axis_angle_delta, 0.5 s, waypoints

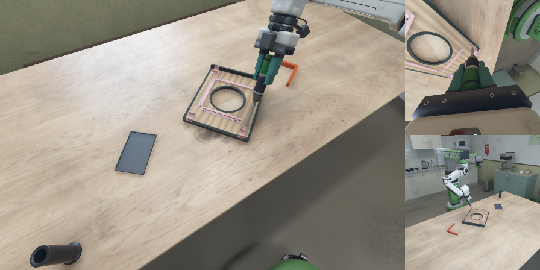R 762 -208 183, -29 37 -88, -96 -9 28, 31. Base. Head -31 59. Camera 500 160 552, 44 -27 -86, -52 -85 0

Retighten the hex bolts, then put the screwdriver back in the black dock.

position: 5.4 -7.1 3.1; rotation: -0.80 -0.60 0.00 21.8; gripper: 0.0
base: 0.0 0.0 0.0
